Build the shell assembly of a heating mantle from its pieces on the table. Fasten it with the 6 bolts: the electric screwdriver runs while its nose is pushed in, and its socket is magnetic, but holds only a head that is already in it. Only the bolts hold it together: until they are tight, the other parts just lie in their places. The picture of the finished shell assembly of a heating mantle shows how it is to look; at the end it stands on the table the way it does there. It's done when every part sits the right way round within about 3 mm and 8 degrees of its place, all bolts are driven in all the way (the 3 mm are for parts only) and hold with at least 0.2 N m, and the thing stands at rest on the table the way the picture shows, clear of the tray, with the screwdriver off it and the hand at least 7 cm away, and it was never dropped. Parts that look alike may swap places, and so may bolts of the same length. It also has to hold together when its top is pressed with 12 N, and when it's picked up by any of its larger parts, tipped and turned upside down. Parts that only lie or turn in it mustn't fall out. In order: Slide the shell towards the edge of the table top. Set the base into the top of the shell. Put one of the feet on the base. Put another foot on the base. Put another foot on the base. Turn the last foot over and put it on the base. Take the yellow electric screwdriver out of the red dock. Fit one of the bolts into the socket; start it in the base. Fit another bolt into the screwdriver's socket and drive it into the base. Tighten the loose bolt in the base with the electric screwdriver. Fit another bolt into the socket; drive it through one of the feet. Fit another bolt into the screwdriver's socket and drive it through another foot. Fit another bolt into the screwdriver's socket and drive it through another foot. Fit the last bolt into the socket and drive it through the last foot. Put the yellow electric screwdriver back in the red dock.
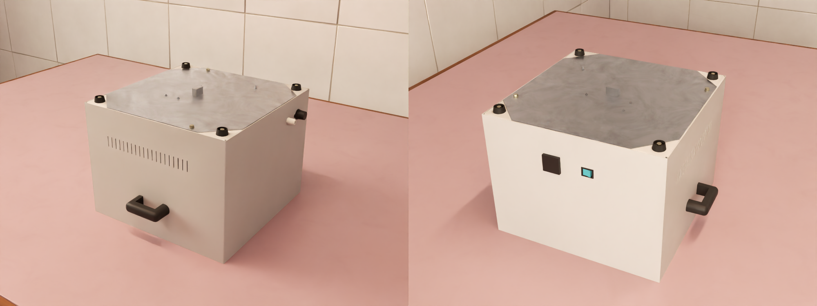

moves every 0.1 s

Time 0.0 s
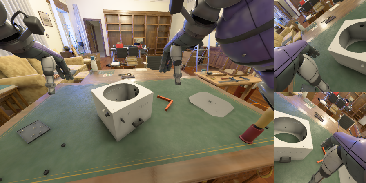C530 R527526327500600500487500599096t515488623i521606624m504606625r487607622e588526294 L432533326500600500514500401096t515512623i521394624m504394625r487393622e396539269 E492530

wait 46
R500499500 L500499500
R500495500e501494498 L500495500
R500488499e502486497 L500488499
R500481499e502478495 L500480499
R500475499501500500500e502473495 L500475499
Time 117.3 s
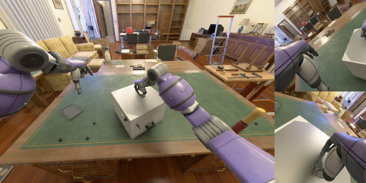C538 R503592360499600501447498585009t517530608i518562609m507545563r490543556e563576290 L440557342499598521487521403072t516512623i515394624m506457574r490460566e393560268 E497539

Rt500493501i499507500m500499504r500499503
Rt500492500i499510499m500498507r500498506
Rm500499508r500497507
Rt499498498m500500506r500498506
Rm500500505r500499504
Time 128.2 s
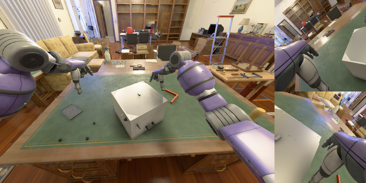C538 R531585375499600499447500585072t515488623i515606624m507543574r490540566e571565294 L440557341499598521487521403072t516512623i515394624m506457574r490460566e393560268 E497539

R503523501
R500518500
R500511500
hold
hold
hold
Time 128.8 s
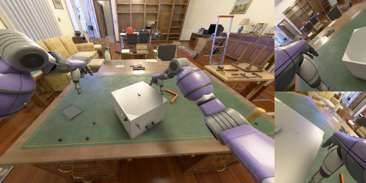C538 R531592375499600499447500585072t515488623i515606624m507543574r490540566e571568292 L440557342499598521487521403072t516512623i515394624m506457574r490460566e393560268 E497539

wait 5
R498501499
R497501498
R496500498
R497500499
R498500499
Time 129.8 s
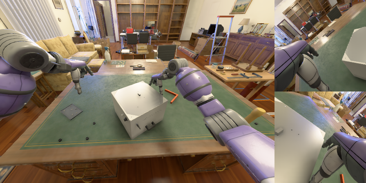C538 R530592375499600499447500585072t515488623i515606624m507543574r490540566e571569292 L440557342499598521487521403072t516512623i515394624m506457574r490460566e393560268 E497539

R499500499
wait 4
Rt501500500
hold
hold
hold
R499500500
R498500499
R498500499
R497500498
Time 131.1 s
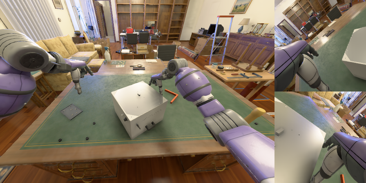C538 R529592374499600499447500585072t515488623i515606624m507543574r490540566e571569292 L440557342499598521487521403072t516512623i515394624m506457574r490460566e393560268 E497539

hold
hold
hold
R499500499
R498500499
hold
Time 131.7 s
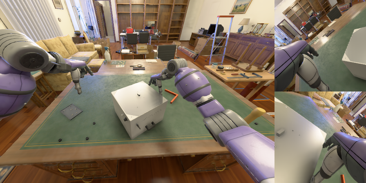C538 R528592374499600499447500585072t514488623i515606624m507543574r490540566e571570291 L440557342499598521487521403072t516512623i515394624m506457574r490460566e393560268 E497539

R498501499
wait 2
R499500499
R498500499
hold
Rt503500500
Ri502500500
Rt504501500
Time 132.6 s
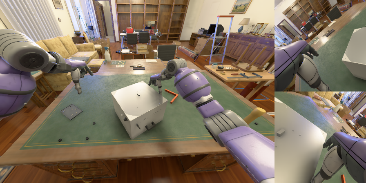C538 R528592374499600499447500585072t513487623i514605624m507543574r490540566e571570291 L440557341499598521487521403072t516512623i515394624m506457574r490460566e393560268 E497539

hold
Rt504501501
Rt505501501e495505499
Rt505501500i502503499
Rt505501500
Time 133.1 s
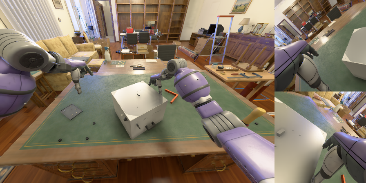C538 R528592374499600499447500585071t514488623i515604624m507543574r490540566e569571291 L440556341499598521487521403072t516512623i515394624m506457574r490460566e393560268 E497539

Ri502503499
R499500499t507501500i503504499
R500499500t507502500
R500497501t508502500
R500493501t506503501
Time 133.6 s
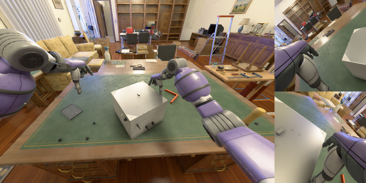C538 R529591374499600499447500585071t516489622i517607623m507543574r490540566e569570291 L440556341499598521487521403072t516512623i515394624m506457574r490460566e393560268 E497539

R499488501t504503501
R499483500t503502501i500501500
R499479499t503501500i499499500
R501478500t499497500i498498500
R501485500t497496500
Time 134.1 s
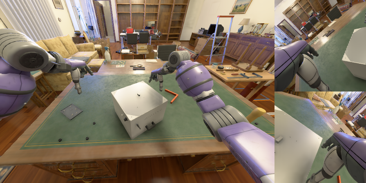C538 R529582374499600500447500585068t519490623i516603625m507543574r490540566e569567294 L440556341499598521487521403072t516512623i515394624m506457574r490460566e393560268 E497539

hold
Rt497499500
Rt498500500
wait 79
B499499500
B491494500
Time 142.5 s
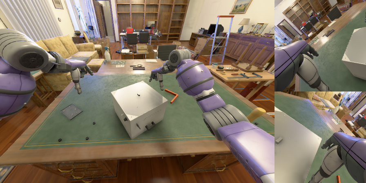C538 R529582374499600499447500585070t515488623i516601625m507543574r490540566e570566294 L440557341499598521487520403072t516512623i515394624m506457574r490460566e393560268 E497539

B478486500
B466479500
R503497496501500500500 B460476500
B464478500
B476485500
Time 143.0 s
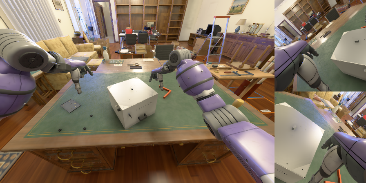C538 R529581374499600500447499585070t515488623i516601625m507543574r490540566e568566296 L440556342499598521487521403072t516512623i515394624m506457574r490460566e391560270 E497539

R497503504
hold
hold
hold
hold
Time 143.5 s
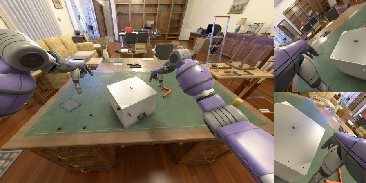C538 R529582374499600500447500585070t515488623i516601625m507543574r490540566e570566294 L440556341499598521487521403072t516512623i515394624m506457574r490460566e393560268 E497539

hold
hold
hold
hold
hold
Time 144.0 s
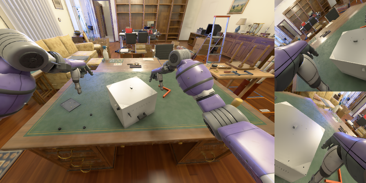C538 R529582374499600500447500585070t515488623i516601625m507543574r490540566e569566294 L440556341499598521487521403072t516512623i515394624m506457574r490460566e393560268 E497539

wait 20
E507501
E530504
E562509
E594514
E610517
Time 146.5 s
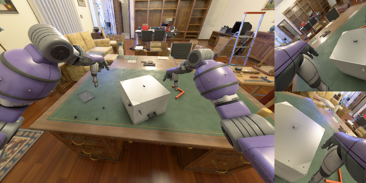C540 R557581365499600500465500594070t515488623i516601625m507543574r490540566e581565279 L464556351503598521467521408072t516512623i515394624m506457574r490460566e403559289 E509540

E607517
E584513
hold
hold
hold
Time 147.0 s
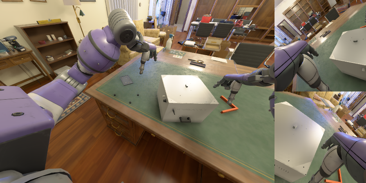C544 R606580332499600500505500600070t515488623i516601625m507543574r490540566e593564243 L514555356511598518434521428072t516512623i515394624m506457574r490460566e433558323 E532544

hold
hold
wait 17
Rt500503501i500498500 L500499501t500492502i500508502
R500496498t500508501i500493500 L498494504499501500500t499486502i500514502
R500493495500501500500t500511501i500490500 L496493509498502501500t500484500i500516498
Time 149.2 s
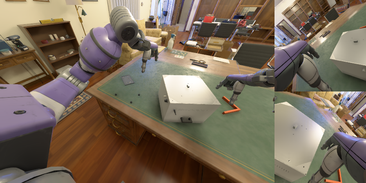C544 R606579330499600500506500600061t516493624i516595626m507543574r490540566e593564242 L515553357511598516432520429057t515503625i515405626m506457574r490460566e434557323 E532544

R501490492501503499500t499511500i499493499 L493509515498502502500t500488495i500512494
R500490489502504499500t499510498i499492491 L492529520497503503500t500490490i500511487
R500489485503505499500t500511492i500489484 L490541521497503503500t501489484i501511485
R499488483503506499500t501514483i501489483 L490543520497503502500t500490486i501510488
R500487481503506498500i502490490 L490544519497503502500t501488491i502510494
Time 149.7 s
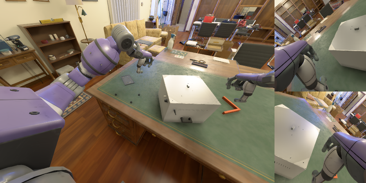C544 R606573323502600505515495599033t516513613i516578609m507543574r490540566e596566236 L510570367508599510428513432029t516484608i516424608m506457574r490460566e430561320 E532544

R500487481503506498500t501510489i502490496 L490543519498503502500t501489497i501509499
R500487481503506498500t501511496i501491499 L490544519498503502500t501495499i501505500
R499489481503506499500t501510499 L490543518498503502500i500503500
R499489480503506499500t500503500 L491545518497502502500
R500490480503506499500 L491546518497502502500t500499500
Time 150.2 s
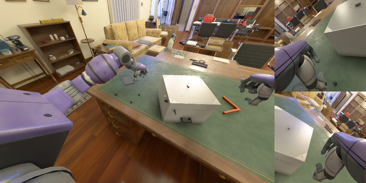C544 R606567313506599511526488596017t517524607i517568607m507543574r490540566e598569228 L505593377504600505424506435018t517477606i517431608m506457574r490460566e428566317 E532544

R500490480503505499500t500499500 L491545518498502502500t500499500
R500491479502505499500t500501500 L490544518499502502500t500497499i501504499m500500499r500500499
R500491480503505499500t500502499i501497499 L491544518498502501500t500494498i501507497m500500497r500500497
R499494482503505499500t500506498i501493498m500500497r500500497 L492543517498502501500t500492498i501508497
R499495484502504499500t501508497i502491497 L494543514499502502500t500500501i499497501m500500501r500500501
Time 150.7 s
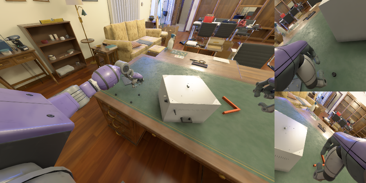C544 R606562303510598516534482592012t517527605i518564606m507543572r490540564e600571220 L500617386501600500421501439008t517470605i518438605m506457571r490460563e433572315 E532544

R500495485501504500500t500500501i499502501m500500501r500500501 L494542511499502502500
R500495488501503500500i499506502 L496536506
R500497490501502500500t500496502 L498528502
R500498494501501500500 L500516500
hold
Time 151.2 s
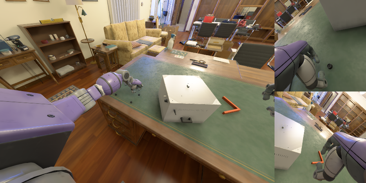C544 R606560298511598518538480590015t517526607i517568608m507543574r490540566e601572216 L499631388500600499420500440015t517474606i517432608m506457574r490460566e438576315 E532544

hold
hold
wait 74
L503504498
L507508496
L509512494
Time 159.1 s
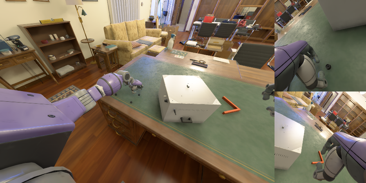C544 R606560298510598517538480590015t517526607i517568608m507543574r490540566e601572216 L500633387500600500420500440015t517474606i517432608m506457574r490460566e439576314 E532544

L508513495
L505512496
L503510498
L502506500501500499500
L501502500
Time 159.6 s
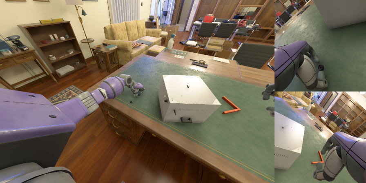C544 R606560298510598517538480590015t517526607i517568608m507543574r490540566e601572216 L503638385501600500420500440015t517474606i517432608m506457574r490460566e441579313 E532544

hold
hold
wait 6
L500501500
hold
L500501500
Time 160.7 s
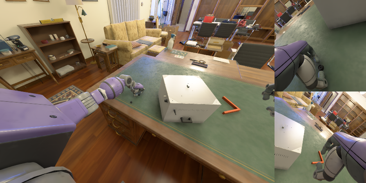C544 R606560298510598517538480590015t517526607i517568608m507543574r490540566e601572216 L503639385501600500420501440015t517474606i517432608m506457574r490460566e441579313 E532544

L500501500
L500501500
L500501500
L500501500
L500501500
L500501500
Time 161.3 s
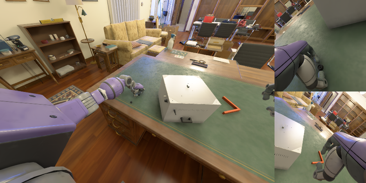C544 R606560298510598517538480590015t517526607i517568608m507543574r490540566e601572216 L503639385501600500420501440015t517474606i517432608m506457574r490460566e441579313 E532544

L500501500
L500501500
L500501500
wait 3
Le504505497
hold
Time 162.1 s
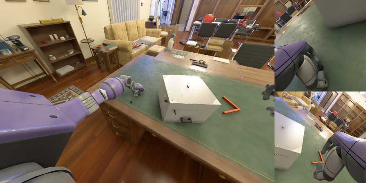C544 R606560298510598517538480590015t517526607i517568608m507543574r490540566e601572216 L503639385501600500420501440015t517474606i517432607m506457574r490460566e442580312 E532544

hold
hold
Lt500497500i500502501
Lt500495500i500505500
hold
Li501505500
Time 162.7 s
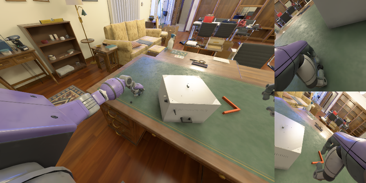C544 R606560298510598517538480590015t517526607i517568608m507543574r490540566e601572216 L503639385501600500420501440009t517470606i518436607m506457574r490460566e443580312 E532544

Li500505500
Lt500499500
Lt500498500i500505500
Lt500497500i500505500
Lt500496500
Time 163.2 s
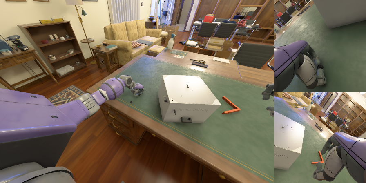C544 R606560298510598517538480590015t517526607i517568608m507543574r490540566e601572216 L503639385501600500420501440004t517467607i518441608m506457574r490460566e443580312 E532544

Lt500501500i500501500
Lt501498498i501502498m500500499r500500499
Lt501497498i501503498m500500497r500500497
Lt501496498i501504498
Lm500500497r500500497
Lm500500497r500500497
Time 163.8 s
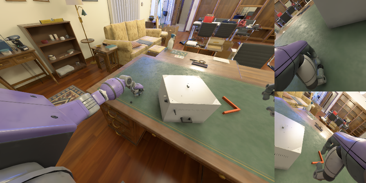C544 R606560298510598517538480590015t517526607i517568608m507543574r490540566e601572216 L503639385501600500420501440003t518467606i519441607m506457571r490460563e443580312 E532544

Lm500500497
L500498500m500500497r500500497
L502489500500499500500m500500497r500499497
L505478501
L511468502500498500500m500499498
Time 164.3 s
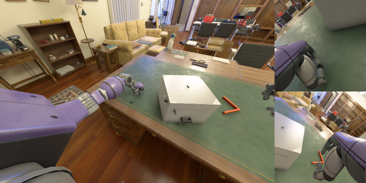C544 R606560298510598517538480590015t517526607i517568608m507543574r490540566e601572216 L504635385501600500421501439003t518467606i519441608m506457566r490459558e442579312 E532544

L516464502500498501500r500499499
L519464501500498501500m500499499
L521463501500497500500
L522464501499497500500
L522464501499497500500
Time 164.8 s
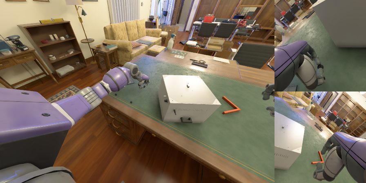C544 R606560298511598517538480590015t517526607i517568608m507543574r490540566e601572216 L513616386500600500424500435004t518467606i519441608m506456565r490458557e446575317 E532544

L523463501500497500500
L523464501500497500500
L524465501500498500500
L524466501500498500500
L525466500500497500500
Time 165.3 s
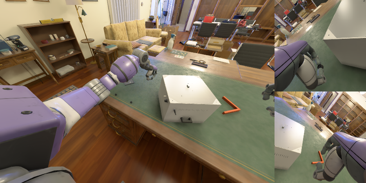C544 R606560298511598517538480590015t517526607i517568608m507543574r490540566e601572216 L526597386500600500427500432004t518467606i519441608m506456565r490458557e456568322 E532544

L525466501500497500500
L526466501500497500500
L526470500500497501500
L527477500500497500500
L525488500500497500500
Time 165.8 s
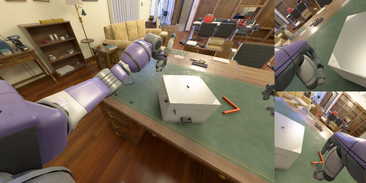C544 R606560298511598517538480590015t517526607i517568608m507543574r490540566e601572216 L539581387500600500431500427004t518467606i519441608m506456565r490458557e469558325 E532544

L516503500
L505514500
L499513500
hold
hold
